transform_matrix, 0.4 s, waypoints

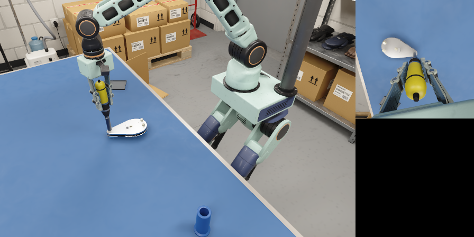R 561 -141 173, 0 0 -100, 96 27 0, 33. Camera 769 656 752, -42 -64 -64, -84 54 1
matrix: -0.267 0.964 0.001 0.561 0.964 0.267 0.000 -0.141 0.000 0.001 -1.000 0.173; gripper: 0.033

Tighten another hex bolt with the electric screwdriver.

matrix: -0.266 0.964 0.003 0.561 0.964 0.266 -0.001 -0.141 -0.002 0.002 -1.000 0.165; gripper: 0.000
